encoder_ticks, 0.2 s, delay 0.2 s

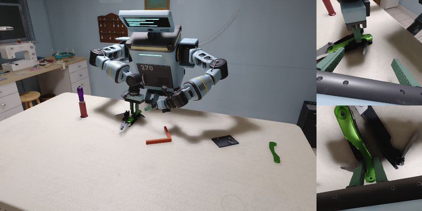R joints 120 8 -109 90 -90 73 -93, 478 10 43, 1 -3 -100, -9 -100 3, 21. L joints 113 47 -107 86 -27 63 -115, 484 143 92, -32 -80 -51, -85 48 -22, 110. Torso joints 379. Base. Camera 1523 535 601, -86 -30 -40, -33 94 0
3417,2135,810,3068,1028,2879,991,21,3332,2577,828,3030,1737,2764,735,110,379,0,0,2048

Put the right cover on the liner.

3416,2137,809,3071,1027,2878,992,34,3332,2577,828,3030,1737,2764,735,110,379,0,0,2048
